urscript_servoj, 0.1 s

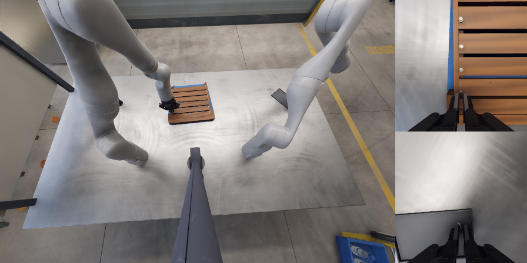R joints -24 50 38 99 -40 47 24, 389 -692 28, 0 0 -100, -85 -53 0, 7. L joints 44 29 13 125 -14 28 -23, 339 137 66, -1 0 -100, 4 -100 0, 6. Camera -104 -3 800, 36 -2 -93, -6 -100 0
servoj([-0.4227, 0.8652, 0.6697, 1.7213, -0.7059, 0.8150, 0.4150]) # right
rq_move(233) # right
servoj([0.7719, 0.4981, 0.2288, 2.1882, -0.2371, 0.4815, -0.4011]) # left
rq_move(238) # left

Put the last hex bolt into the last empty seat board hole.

servoj([-0.4253, 0.8664, 0.6670, 1.7217, -0.7078, 0.8132, 0.4180]) # right
rq_move(254) # right
servoj([0.7688, 0.5087, 0.2253, 2.1899, -0.2405, 0.4685, -0.3981]) # left
rq_move(255) # left
